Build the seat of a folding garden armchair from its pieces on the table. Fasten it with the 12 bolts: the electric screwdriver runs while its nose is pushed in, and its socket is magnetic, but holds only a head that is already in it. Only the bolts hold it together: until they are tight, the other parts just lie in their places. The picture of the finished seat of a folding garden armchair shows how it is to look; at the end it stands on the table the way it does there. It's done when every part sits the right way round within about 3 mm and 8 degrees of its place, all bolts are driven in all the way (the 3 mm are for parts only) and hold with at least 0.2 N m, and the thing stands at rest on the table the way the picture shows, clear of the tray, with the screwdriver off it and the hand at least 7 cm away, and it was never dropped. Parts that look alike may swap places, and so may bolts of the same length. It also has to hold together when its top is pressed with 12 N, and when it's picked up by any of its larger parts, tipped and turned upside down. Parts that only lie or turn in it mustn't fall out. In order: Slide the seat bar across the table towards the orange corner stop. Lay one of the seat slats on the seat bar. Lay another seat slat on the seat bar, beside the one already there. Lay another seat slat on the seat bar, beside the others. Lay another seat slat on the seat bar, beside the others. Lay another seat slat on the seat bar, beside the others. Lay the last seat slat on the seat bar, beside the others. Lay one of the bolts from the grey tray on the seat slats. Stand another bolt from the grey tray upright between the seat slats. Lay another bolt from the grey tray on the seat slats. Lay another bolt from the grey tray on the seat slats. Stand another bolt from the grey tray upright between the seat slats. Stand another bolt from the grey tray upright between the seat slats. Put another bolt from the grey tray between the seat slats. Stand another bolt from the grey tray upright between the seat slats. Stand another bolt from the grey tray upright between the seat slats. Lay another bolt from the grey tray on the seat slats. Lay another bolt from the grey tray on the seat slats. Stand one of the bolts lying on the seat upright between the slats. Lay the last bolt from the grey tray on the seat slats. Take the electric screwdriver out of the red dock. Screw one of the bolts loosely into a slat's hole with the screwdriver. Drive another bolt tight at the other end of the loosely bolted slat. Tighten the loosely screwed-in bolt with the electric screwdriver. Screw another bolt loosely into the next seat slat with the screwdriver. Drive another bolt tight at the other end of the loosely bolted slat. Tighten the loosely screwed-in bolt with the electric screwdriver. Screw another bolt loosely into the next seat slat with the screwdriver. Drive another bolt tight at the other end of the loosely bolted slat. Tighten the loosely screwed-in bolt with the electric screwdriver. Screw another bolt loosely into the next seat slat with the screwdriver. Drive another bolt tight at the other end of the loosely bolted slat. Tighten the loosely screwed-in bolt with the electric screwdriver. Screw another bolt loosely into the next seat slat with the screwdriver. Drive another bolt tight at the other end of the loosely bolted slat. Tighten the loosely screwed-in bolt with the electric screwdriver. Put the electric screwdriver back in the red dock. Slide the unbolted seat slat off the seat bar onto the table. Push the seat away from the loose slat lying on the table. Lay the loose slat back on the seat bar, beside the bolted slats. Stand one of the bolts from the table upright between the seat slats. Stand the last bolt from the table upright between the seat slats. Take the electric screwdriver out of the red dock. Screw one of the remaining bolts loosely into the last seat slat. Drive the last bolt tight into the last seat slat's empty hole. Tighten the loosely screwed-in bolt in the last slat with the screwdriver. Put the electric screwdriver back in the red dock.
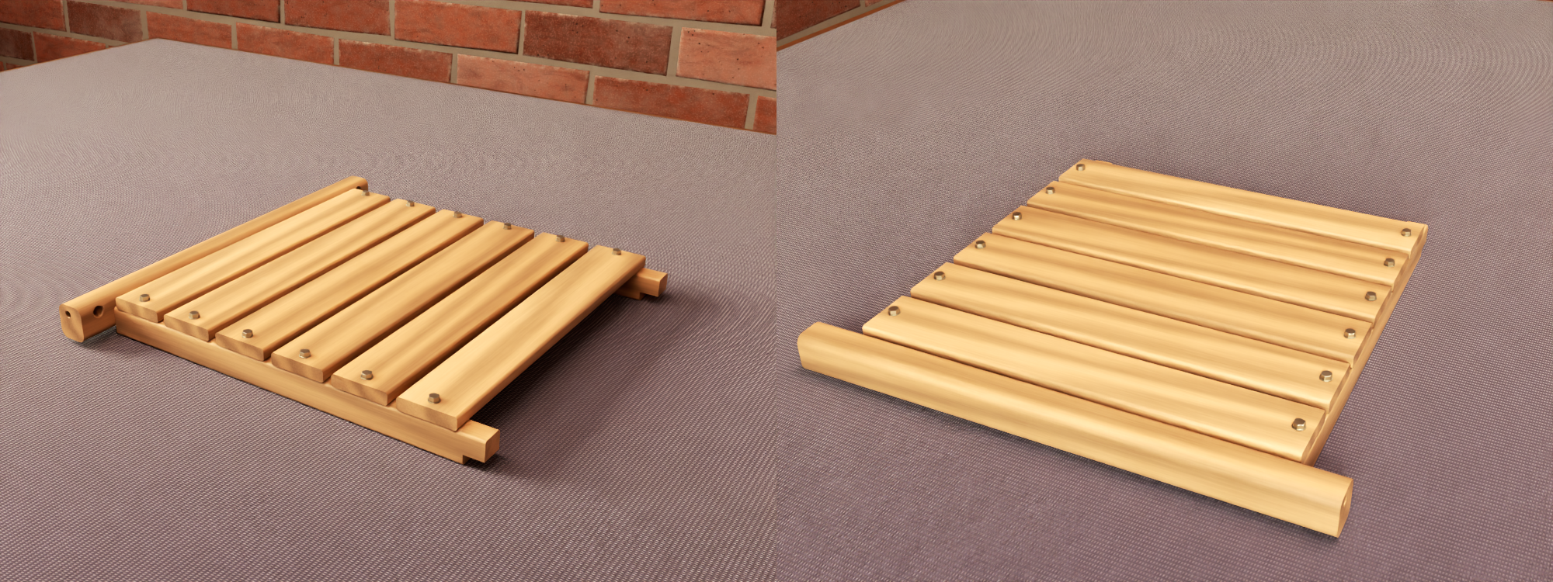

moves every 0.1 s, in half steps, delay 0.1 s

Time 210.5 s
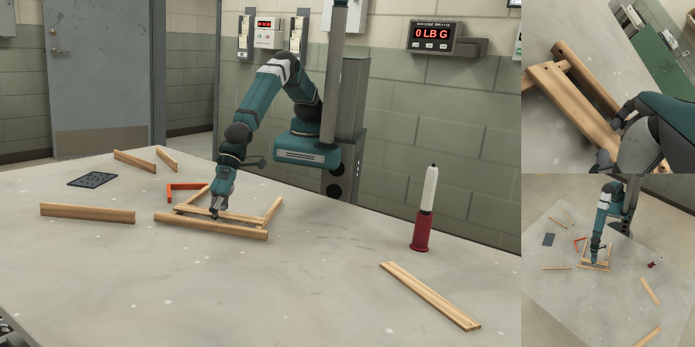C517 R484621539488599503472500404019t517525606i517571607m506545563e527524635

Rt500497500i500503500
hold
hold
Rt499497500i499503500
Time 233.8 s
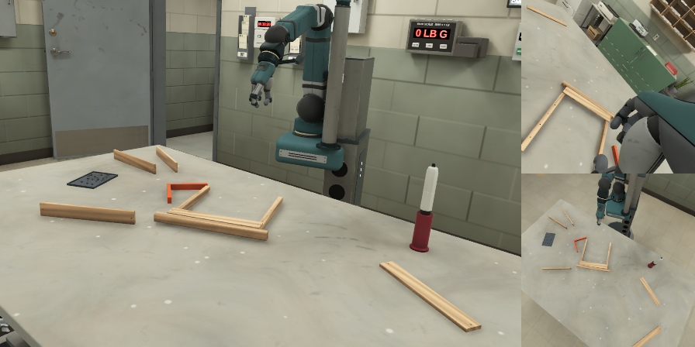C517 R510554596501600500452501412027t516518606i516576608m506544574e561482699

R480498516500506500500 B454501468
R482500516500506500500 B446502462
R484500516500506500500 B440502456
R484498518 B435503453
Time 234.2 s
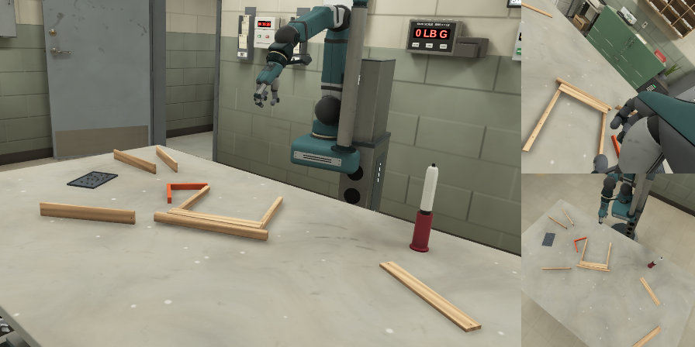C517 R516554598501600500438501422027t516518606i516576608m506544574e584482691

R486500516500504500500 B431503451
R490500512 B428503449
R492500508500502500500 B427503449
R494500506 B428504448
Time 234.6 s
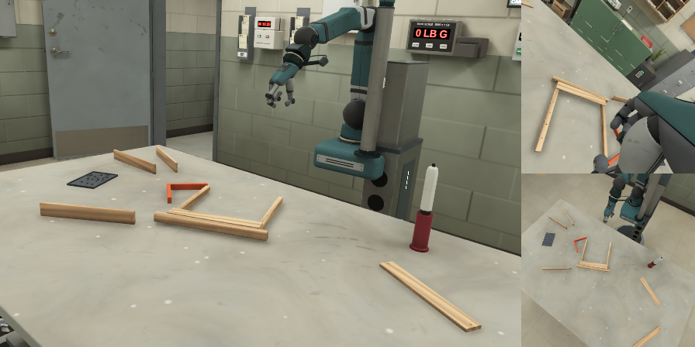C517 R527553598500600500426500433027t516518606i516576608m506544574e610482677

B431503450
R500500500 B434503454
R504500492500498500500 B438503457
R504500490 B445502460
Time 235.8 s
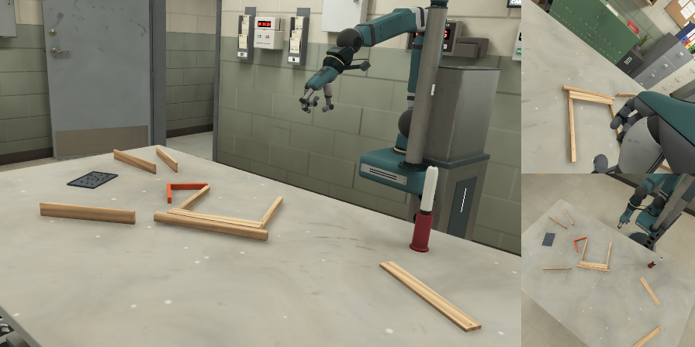C517 R550554581500600500416501446027t516518606i516576608m506544574e645482645

R512500478500496500500 B469500510
R510500482500496500500 B460500513
R508500486 B451500515
R508500486500498500500 B443499519
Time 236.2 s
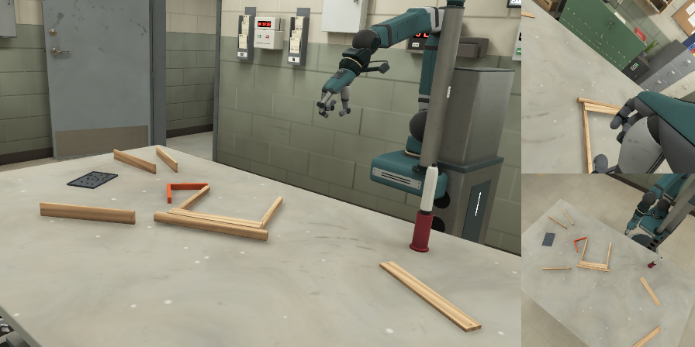C517 R564554561501600500419501441027t516518606i516576608m506544574e655482632

R508500488500496500500 B437499521
R506500490 B433499521
B430499521
R502498498 B428498522
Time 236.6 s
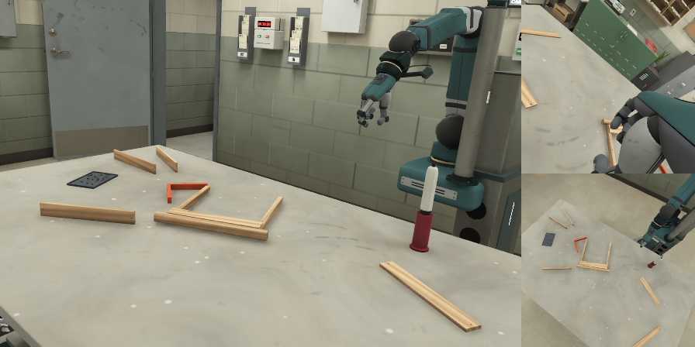C517 R587554534501600500424501435027t516518606i516576608m506544574e673482610

R504498496 B428498522
R502500500 B429498520
R498500504 B432499519
R498500504 B437499517
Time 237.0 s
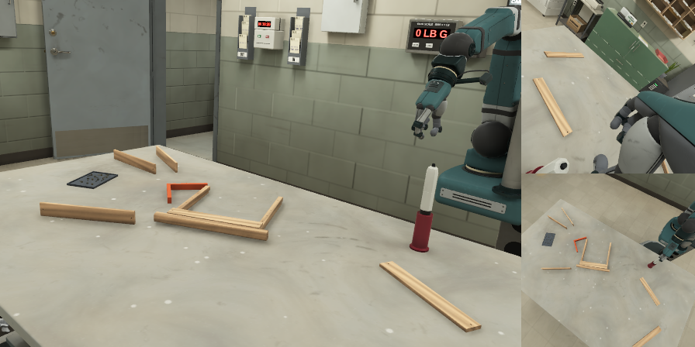C517 R610554510501600500427501431027t516518606i516576608m506544574e688482594

R496500506 B443499516
R496500506500502500500 B451499515
R496500508 B459499511
R494500510500502500500 B468499508
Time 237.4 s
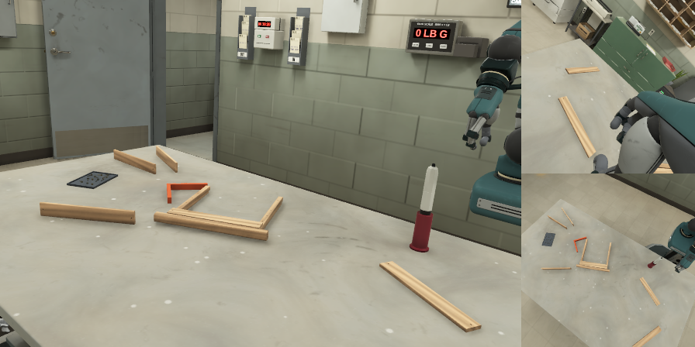C517 R631554490500600501430501429027t516518606i516576608m506544574e708482575

R494500510500502500500 B478500505
R492500510500504500500 B489500502
R490500512
R492500510500502500500
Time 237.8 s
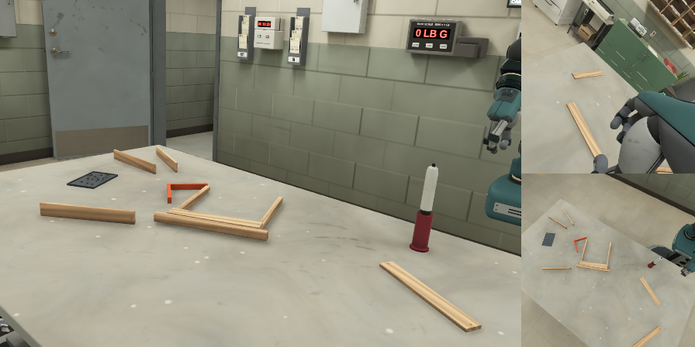C517 R635554487500600500430501429027t516518606i516576608m506544574e713482571

R494500506500502500500
hold
hold
hold
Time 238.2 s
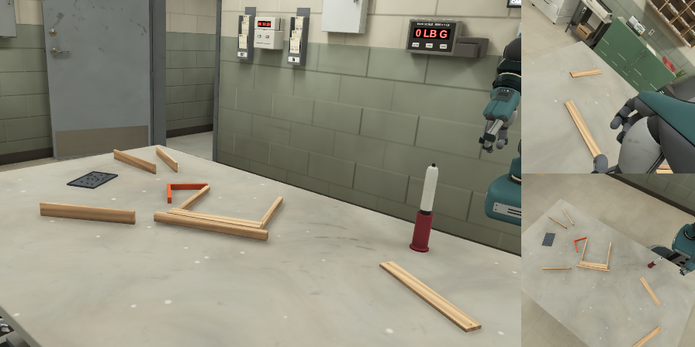C517 R634554488501600500429501430027t516518606i516576608m506544574e713482571

hold
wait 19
R494510496498502500500
R486526488498506498500t500499500i500501500
R474548480496510496500
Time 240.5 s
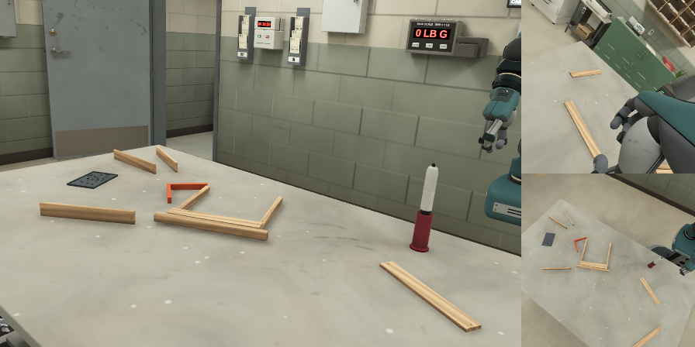C517 R634554488500600500428500430027t516518606i516576608m506544574e713482571

R462562472494512496500
R456572468492514496500
R452578464492514496500
R454582464490514496500
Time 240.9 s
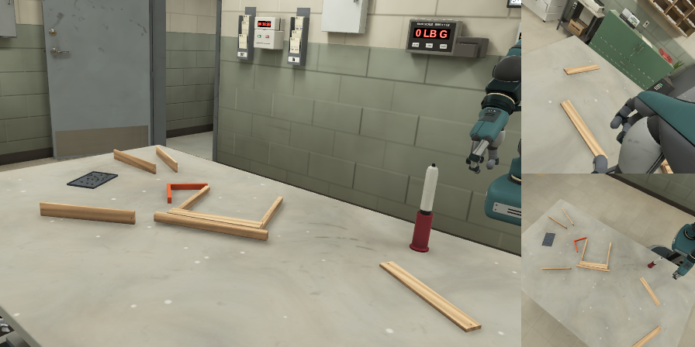C517 R626568481504600495422500437029t516517607i516577608m506544574e701484560

R456580466490514496500
R458576466490514496500
R456576466490514496500
R454576466490514496500
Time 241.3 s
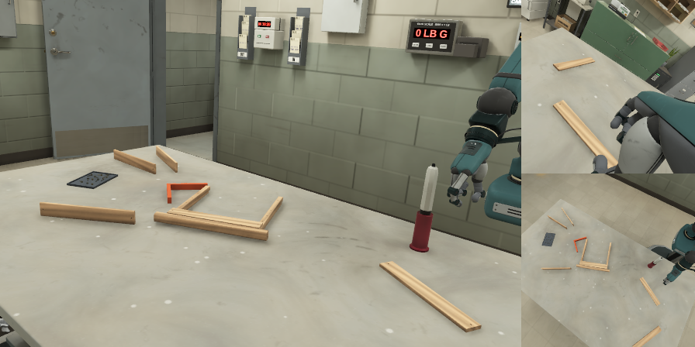C517 R618582474507599490417500444029t516517607i516577608m506544574e692488551

R456574466490514496500
R456572466490514496500
R456574464490514496500i500501500
R456572464490514496500
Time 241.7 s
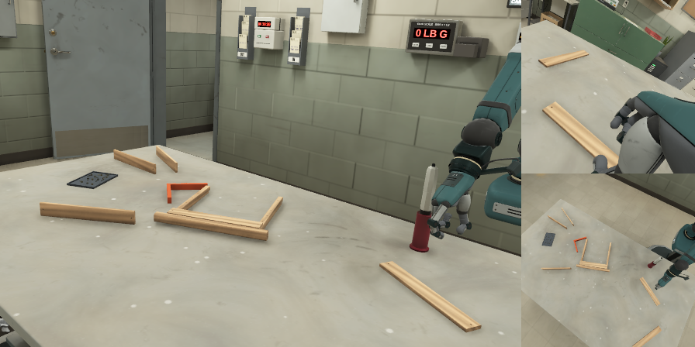C517 R609598467509598483412500453029t516517607i516577608m506544574e681496541

R458566466492512496500
R466552474492510498500
R476538482494508498500
R488522492
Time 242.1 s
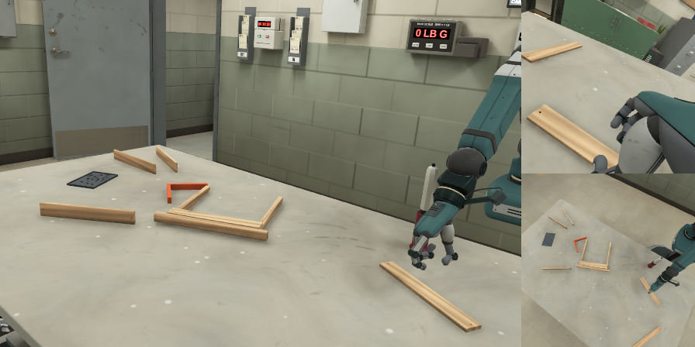C517 R601612459511597477408501460029t516517607i516578608m506544574e671506533

hold
R498500500
hold
hold
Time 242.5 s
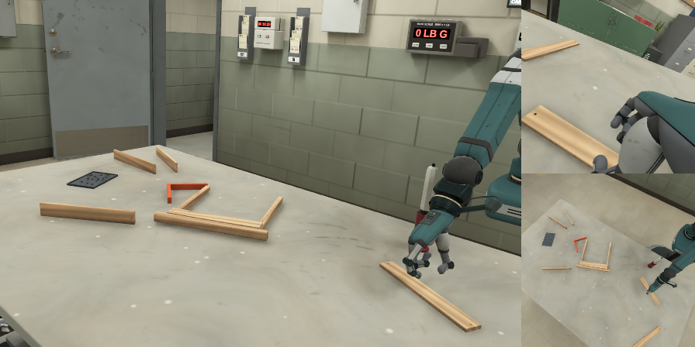C517 R599614458511596475408501462029t516517607i516578608m506544574e669508531

hold
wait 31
R500508502
R500522504
R500536506
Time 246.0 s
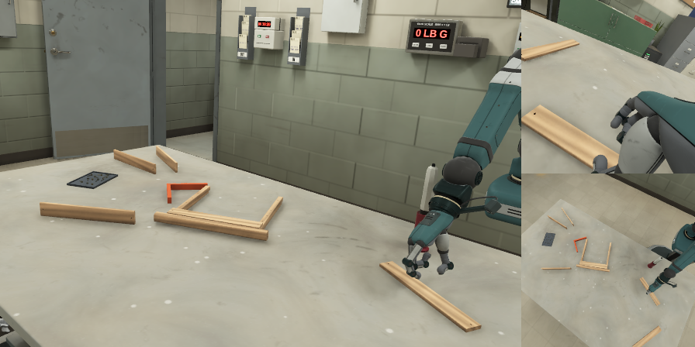C517 R599615458511596475408501462029t516517607i516578608m506544574e669509531

R498542506502498502500
R496536504
R498526502
R498516500
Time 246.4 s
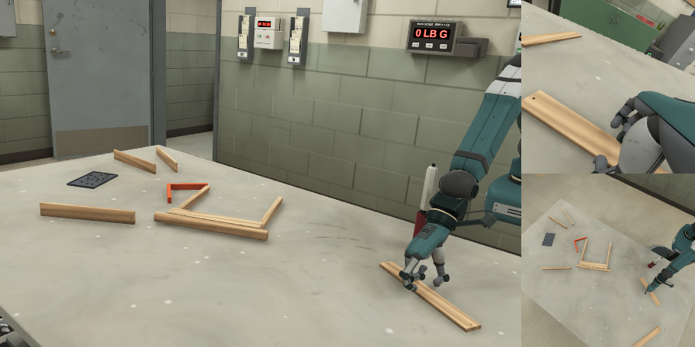C517 R599624459510597476408500461029t516517607i516578608m506544574e666513529

R500512500
R500508502
R500504502
hold
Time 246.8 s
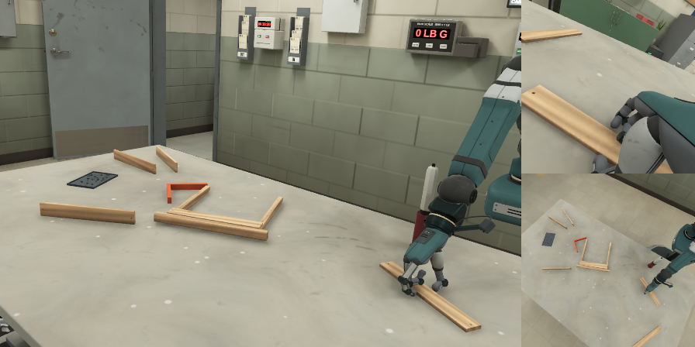C517 R598625459510597476408500461029t516517607i516578608m506544574e665514528

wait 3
R500500500
R500502500
hold
R500502500
Rt500503500i500499500
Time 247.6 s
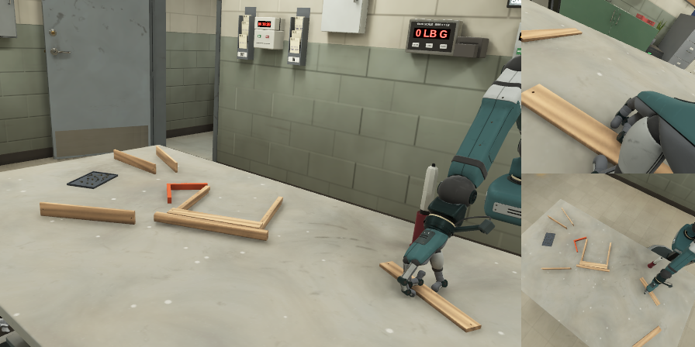C517 R598626459510597476408500461029t516517607i516578608m506544574e665514528

R500502500t500505499i500495498m500500498
Rt500509498i501490497m500500497
Rt501511498i502489497m500500497
R500502500t501509498i501492498m500500497
Rt501506499i501495499m500500497
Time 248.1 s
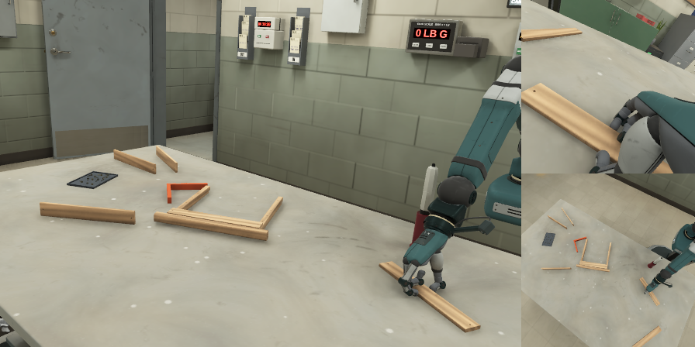C517 R598626459510597476408500461020t516523605i517571606m506544572e665514528

Rm500500497
Rt500504499i500497500m500500497
R500504500t500506498i500495499m500500497
Rt501509498i501492498m500500497
R500502500m500500497
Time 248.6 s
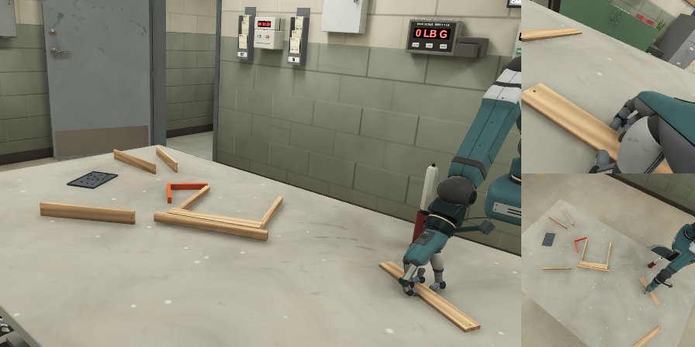C517 R598626459510597476408500461020t517523606i517571606m506544567e665514528

Rt501511497i502490497m500500497
hold
Rm500501498
Ri501490497
hold
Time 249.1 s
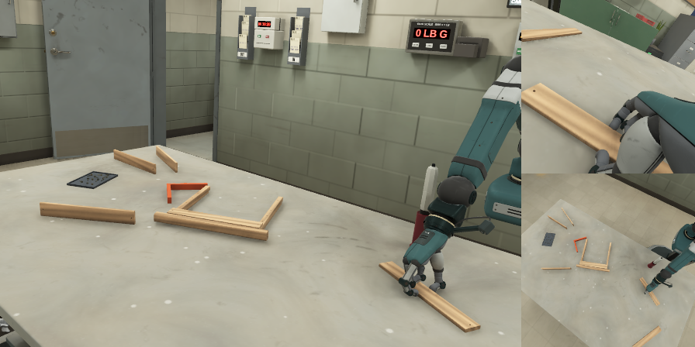C517 R598626459510597476408500461020t517523606i517571607m506545563e665514528

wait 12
R500500500
R500492500
R500478500
R500450502
R500426504
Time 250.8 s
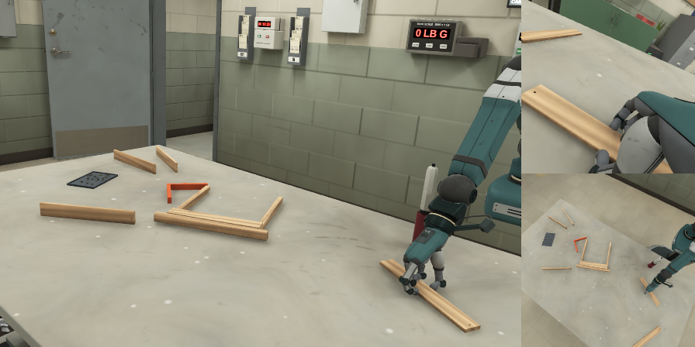C517 R598624459510597476408500461020t517523606i517571607m506545563e666513528

R504408506
R508400510502498500500t500511497
R516398516504496500500
R524402522504496502500
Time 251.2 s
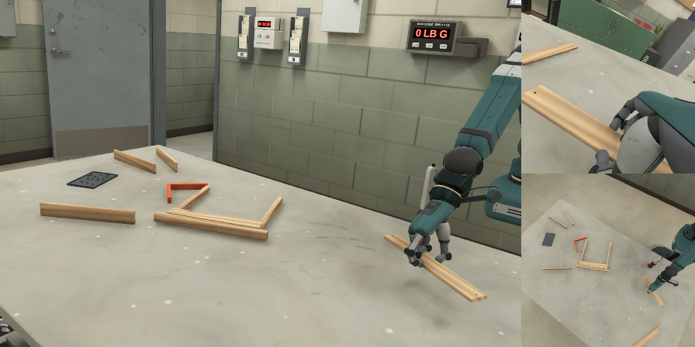C517 R599604461510597477408500460020t517523606i517571607m506545563e674502536

R530406526504496502500
R530408530504496502500
R530408530504494502500
R528406530504494502500
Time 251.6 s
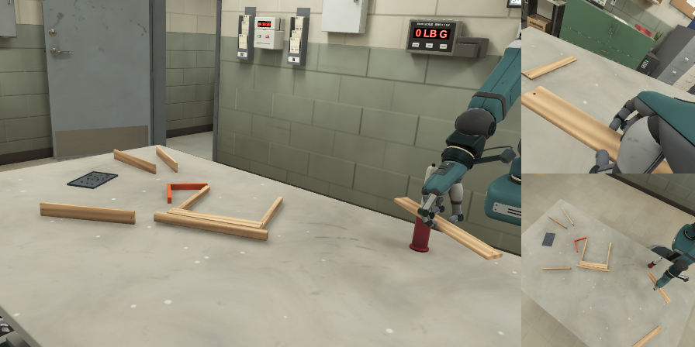C517 R604587466509597479409499458020t517523607i517571607m506545563e682494543

R530404528504494502500
R528404530504496500500
R522408534506496500500
R508412542506496502500
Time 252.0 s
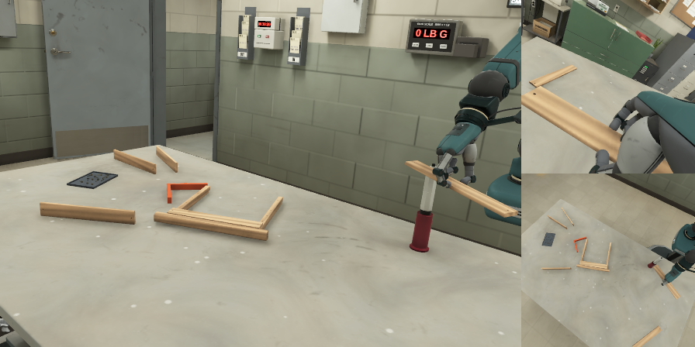C517 R610568472508598482411499455020t517523607i517571607m506545563e693487553

R490424556508500504500
R476440568508502504500
R462464580508506504500
R460484586510508504500
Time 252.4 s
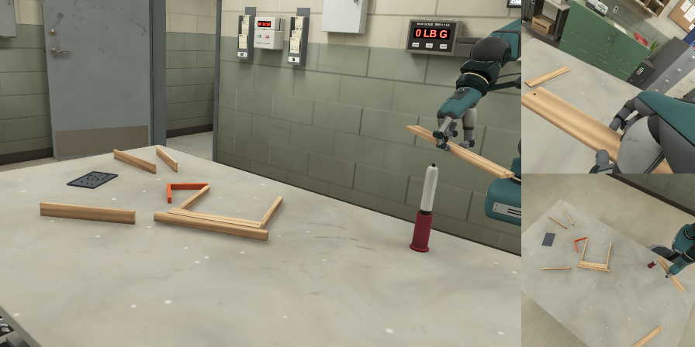C517 R609551485505599487411499455020t517524607i517571607m506545563e699484561

R482500592510504504500
R514504592512500504500
R548506582510496504500
R568506568510492502500
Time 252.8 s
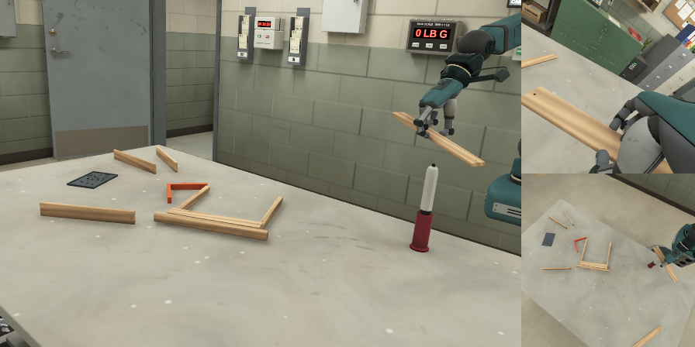C517 R606551501503600493410499457020t517524607i517571607m506545563e704483566

R576508554508490502500
R574508546508492502500
R558506536506494500500
R540504526504496500500
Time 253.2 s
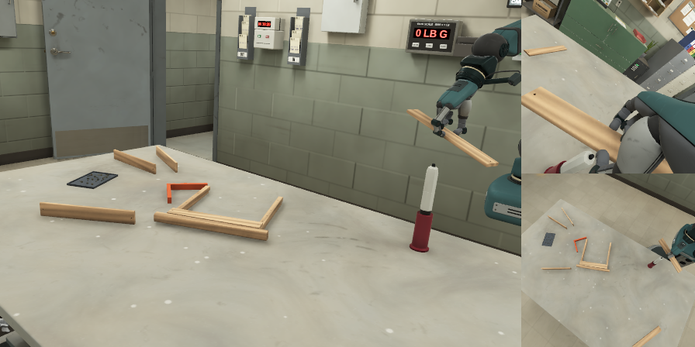C517 R621553513500600498412499452020t517524607i517571607m506545563e719482575

R520504512
hold
R500500500
hold
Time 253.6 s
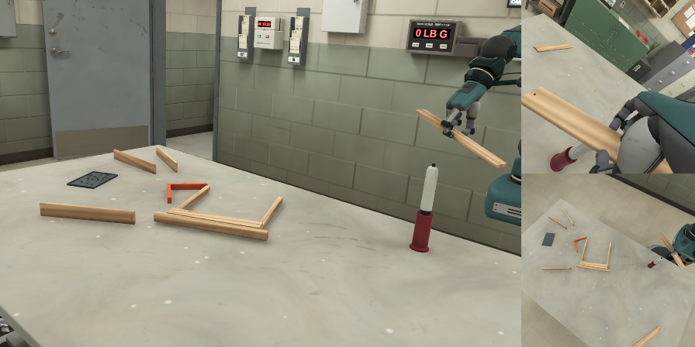C517 R626553517500600500413500450020t517524607i517571607m506545563e724483578

hold
hold
B505500499
R498498502 B513500497
R496500508 B524500494
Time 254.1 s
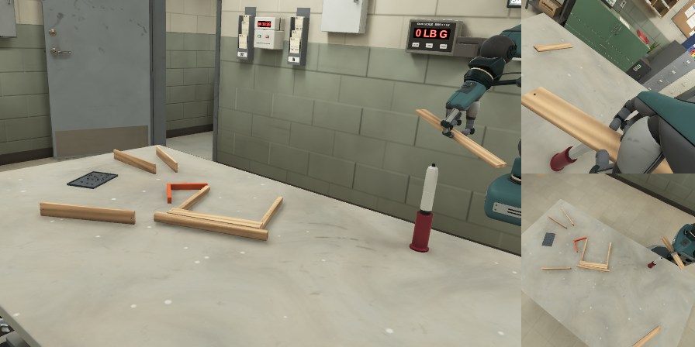C517 R626553517500600500413500450020t517524607i517571607m506545563e724483578

R494500510500502498500 B533500491
R496500508 B542500489
R494500508500502500500 B550499487
R496500510500502500500 B558499485
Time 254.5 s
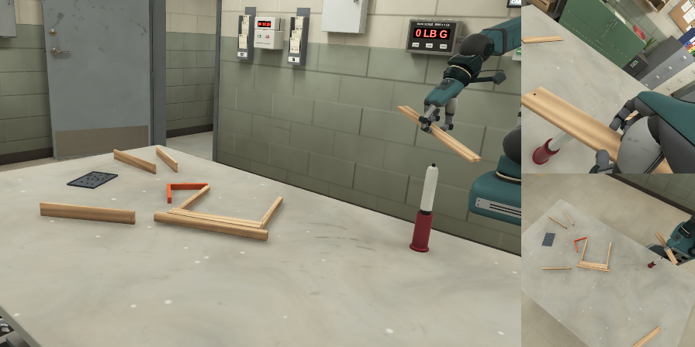C517 R615553529501600500412501453020t517524607i517571607m506545563e714483586

R496500510 B563499485
B567499485
R498500502 B570499483
R498500504500502500500i502489496 B572499483
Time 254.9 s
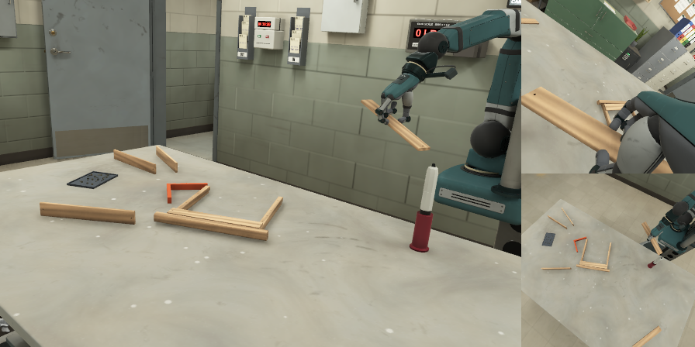C517 R591553555501600500409501458020t517524607i517571607m506545563e691483609

B573499482
B571499482
B568499483
B564499485
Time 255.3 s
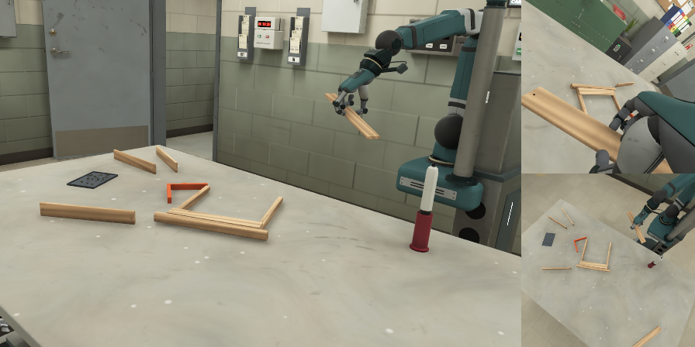C517 R568553582501600500407501464020t517523607i517571607m506545563e672483630

R502498498 B559499486
R502498496500498500500 B552499488
R504498494 B544499490
R504500492 B535500493
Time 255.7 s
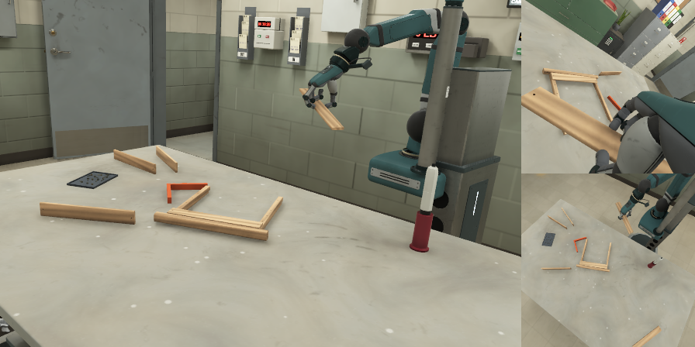C517 R551553603501600500406501467020t517523607i517571607m506545563e657483646

R504500492500498500500 B526500495
R504500492 B516500496
R504500492500498502500 B508500498
R504498490500498502500 B507500503
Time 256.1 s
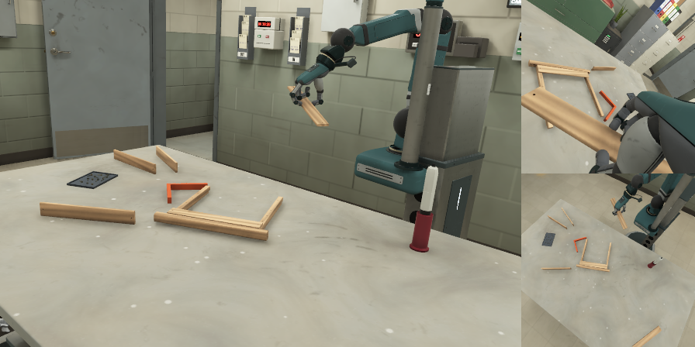C517 R545553610501600500406501467020t517523607i517571607m506545563e653483652

R504498488500496500500 B514500509
R502500486500496500500 B524500516
R504502482500494500500 B534500523
R508500478500494500500 B544501529
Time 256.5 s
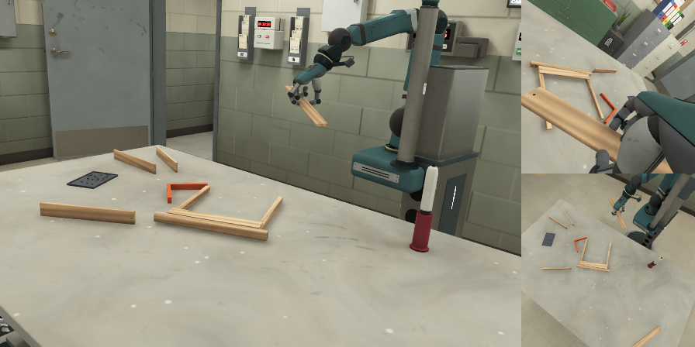C517 R542553610500600500408500462020t517523607i517571607m506545563e646483659

R508498478500494500500 B552501535
R508500480500494498500 B559502538
R508500484 B564502541
R508500488500496500500 B568503543
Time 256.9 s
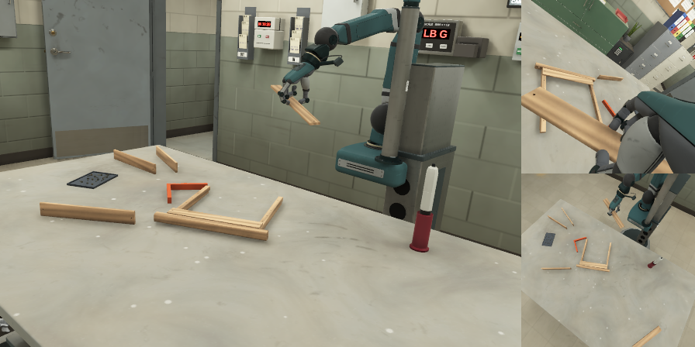C517 R534553611500600500413500450020t517523607i517571607m506545563e632483671

R506500490 B571503545
R506500492 B573503545
B572503544
R502500498500500500500 B570503544
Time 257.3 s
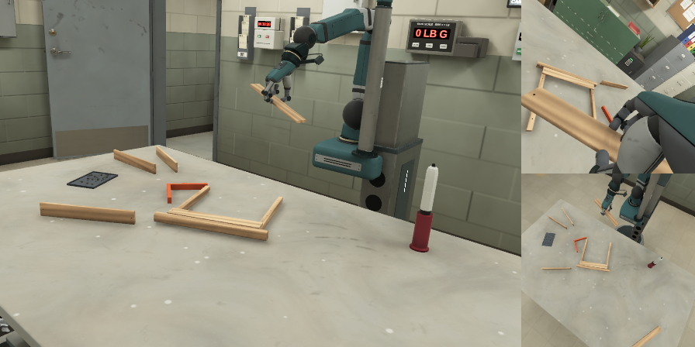C517 R520553616500600500421500438020t517523607i517571607m506545563e608483690

R500500498 B567503542
R498500502 B563502539
R494500506500502500500 B557502535
R494498508500504500500 B548502531
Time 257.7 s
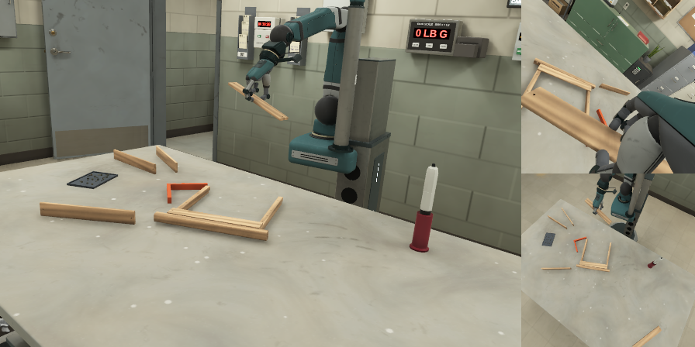C517 R502553621501600500430501428020t517523607i517571607m506545563e577483707

R492498508500504500500 B540501526
R488500510500504500500 B531501518
R484500514500506500500 B522501512
R486500514500506500500 B511500507
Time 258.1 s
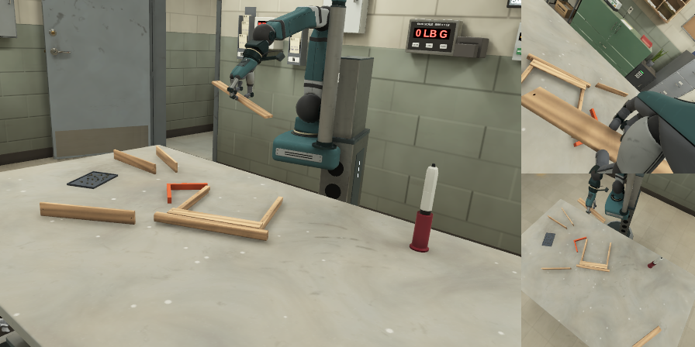C517 R492553623501600500433501425020t517523607i517571607m506545563e566483711

R488498516500506502500
R488498514
R490498512
R492500506500502500500
